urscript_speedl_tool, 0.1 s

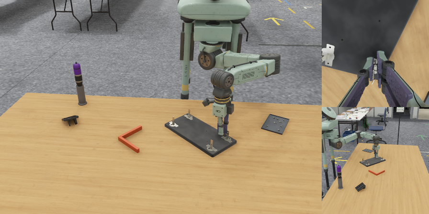R 259 742 1085, 8 100 -1, 51 -3 86, 6. Base. Camera 788, 0 50 87, 100 1 0

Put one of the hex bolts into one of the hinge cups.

speedl(in_tool([-0.004, -0.004, 0.013, 0.00, 0.00, 0.00]), a=5)
rq_move(255)
set_base([0.000, 0.000, 0.00])
